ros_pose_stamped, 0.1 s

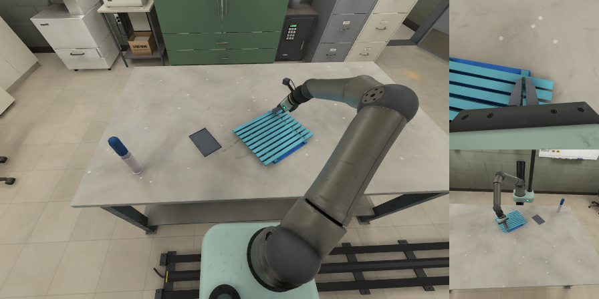R 694 -130 41, 37 40 -84, 74 -67 0, 5. Base. Camera 5 149 671, 57 -1 -82, -2 -100 0
pose: {position: {x: 0.6940, y: -0.1299, z: 0.0414}, orientation: {x: -0.878, y: -0.389, z: -0.257, w: 0.111}}
gripper: {position: 0.0054}
base: {forward: 0.0000, left: 0.0000, turn_left: 0.000}

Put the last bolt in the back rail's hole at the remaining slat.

pose: {position: {x: 0.6940, y: -0.1299, z: 0.0395}, orientation: {x: -0.878, y: -0.389, z: -0.257, w: 0.112}}
gripper: {position: 0.0000}
